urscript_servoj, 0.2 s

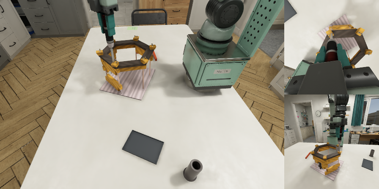R joints 1 27 17 92 -9 63 -27, 489 67 350, 0 0 -100, 70 -71 0, 30. Camera 395 648 584, -4 -70 -72, -100 7 -1
servoj([0.0155, 0.4714, 0.2917, 1.5999, -0.1487, 1.0975, -0.4674])
rq_move(174)

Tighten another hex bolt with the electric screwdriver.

servoj([0.0159, 0.4757, 0.2910, 1.6095, -0.1495, 1.0822, -0.4667])
rq_move(255)
